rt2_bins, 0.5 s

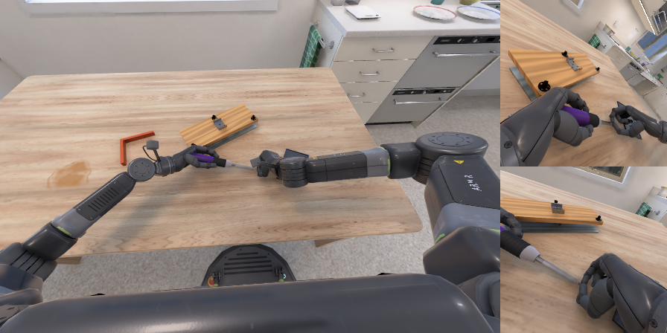R 441 -58 -3, 5 38 -93, 100 -9 2, 0, tips 18 39 106, 19 51 108, 6 44 66, -10 42 59, -21 40 53. L 453 103 53, -17 -92 -35, -98 10 19, 23, tips 16 -28 124, 23 -66 125, 7 -66 124, -10 -43 56, -22 -42 51. Base. Head -3 53. Camera 108 -4 556, 53 -4 -85, -6 -100 1

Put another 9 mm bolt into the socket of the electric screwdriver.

0 128 128 128 128 128 128 255 128 128 128 128 128 128 128 128 128 128 128 128 128 128 128 128 128 128 129 128 128 233 128 128 128 128 128 128 128 128 128 128 128 128 128 128 128 128 128 128 128 128
